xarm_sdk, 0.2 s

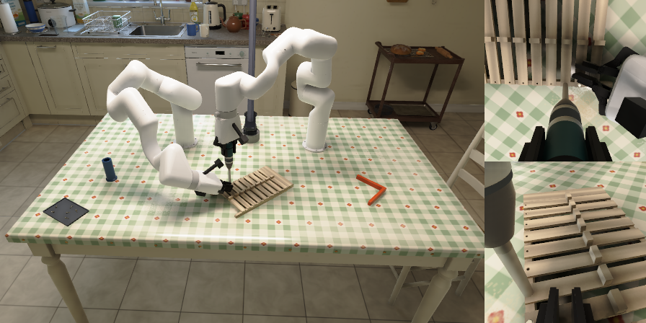R 457 -90 45, -41 77 -50, 88 47 0, 11. L 411 -80 195, -1 2 -100, 67 -74 -2, 34. Camera 1507 12 891, -82 -3 -57, -4 100 1
right.set_servo_cartesian([457.3, -89.7, 44.9, 180.0, -60.3, 118.2])
right.set_gripper_position(105)
left.set_servo_cartesian([410.7, -79.7, 195.4, -178.9, -0.6, 42.4])
left.set_gripper_position(328)

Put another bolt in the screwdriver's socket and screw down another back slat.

right.set_servo_cartesian([456.7, -90.2, 42.3, 180.1, -60.0, 118.0])
left.set_servo_cartesian([410.6, -79.6, 192.0, -179.2, -0.5, 42.4])
left.set_gripper_position(3)
